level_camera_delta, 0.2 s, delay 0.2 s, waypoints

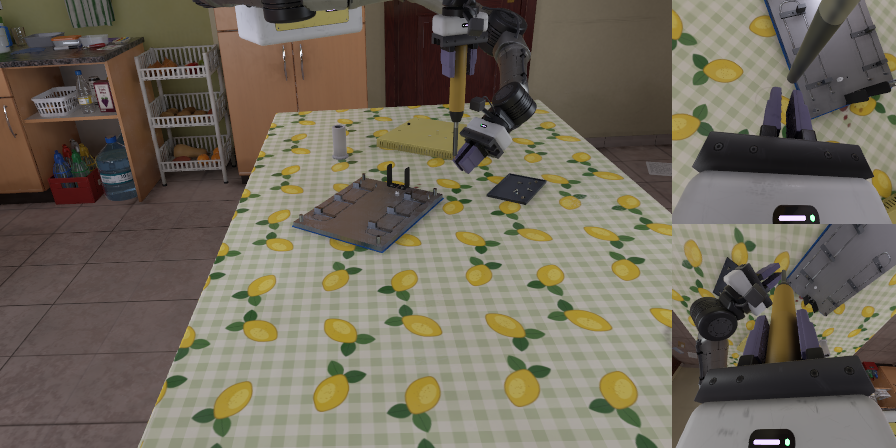R 232 247 1109, 1 100 1, -97 1 -26, 31. L 256 457 1120, -69 63 -37, -48 0 88, 11. Base. Camera 571, -3 47 88, 100 6 0

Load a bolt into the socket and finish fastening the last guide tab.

R470510500500500500469 L540510520504504474513 B499500500
